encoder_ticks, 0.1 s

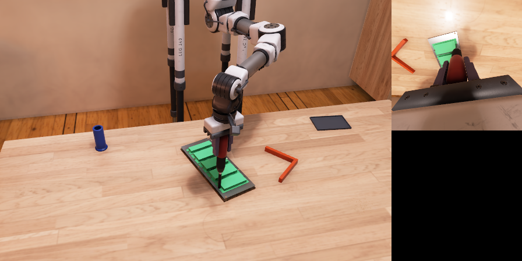R joints -20 97 96 67 80 88 116, 857 -147 185, -1 -1 -100, 30 -95 0, 35. Torso joints 655. Base. Camera 1693 -405 894, -79 17 -59, 20 98 0
1817,3152,3135,2813,2964,3050,3367,35,655,0,0,2048

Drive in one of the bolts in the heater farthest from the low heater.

1817,3149,3138,2814,2967,3046,3367,0,655,0,0,2048
